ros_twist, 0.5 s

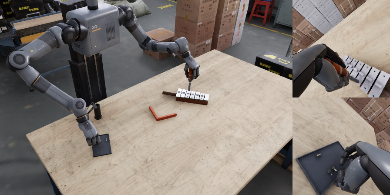R 430 -392 24, -3 0 -100, 98 -22 -3, 3, tips 17 33 107, 25 60 109, 6 44 75, -13 40 67. L 561 317 155, -1 2 -100, -100 0 1, 21, tips 17 -25 123, 25 -62 124, 6 -63 124, -14 -43 56. Base. Camera 1246 -891 991, -53 60 -59, 75 66 -1

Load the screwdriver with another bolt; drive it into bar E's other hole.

right_twist: {linear: {x: 0.000, y: 0.000, z: 0.000}, angular: {x: 0.00, y: 0.00, z: 0.00}}
right_gripper: {position: 0.003}
right_thumb: {thumb_x: 0.000, thumb_y: 0.000, thumb_z: 0.000}
right_index: {index_x: 0.000, index_y: 0.000, index_z: 0.000}
right_middle: {middle_x: 0.000, middle_y: 0.000, middle_z: 0.000}
right_ring: {ring_x: 0.000, ring_y: 0.000, ring_z: 0.000}
left_twist: {linear: {x: -0.002, y: 0.001, z: -0.002}, angular: {x: 0.00, y: 0.00, z: 0.00}}
left_gripper: {position: 0.007}
left_thumb: {thumb_x: 0.000, thumb_y: 0.000, thumb_z: 0.000}
left_index: {index_x: 0.000, index_y: 0.000, index_z: 0.000}
left_middle: {middle_x: 0.000, middle_y: 0.000, middle_z: 0.000}
left_ring: {ring_x: 0.000, ring_y: 0.000, ring_z: 0.000}
cmd_vel: {linear: {x: 0.000, y: 0.000}, angular: {z: 0.000}}
